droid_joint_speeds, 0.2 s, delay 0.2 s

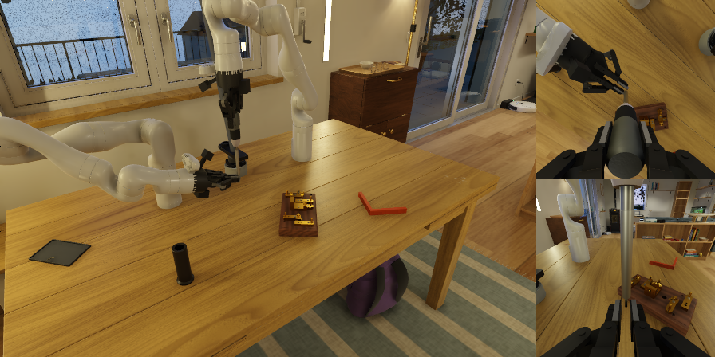R joints -73 77 -68 130 -5 35 112, 333 -192 178, -1 96 -27, 100 1 1, 10. L joints 67 38 14 42 -8 101 84, 333 -167 369, 2 0 -100, -63 78 -1, 31. Camera 1186 -616 687, -73 49 -48, 57 82 -3

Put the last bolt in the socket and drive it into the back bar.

[-0.26, -0.21, 0.01, -0.12, 0.08, 0.39, -0.04, 0.88, -0.18, -0.11, -0.01, 0.33, 0.03, -0.22, 0.22, 1.00]
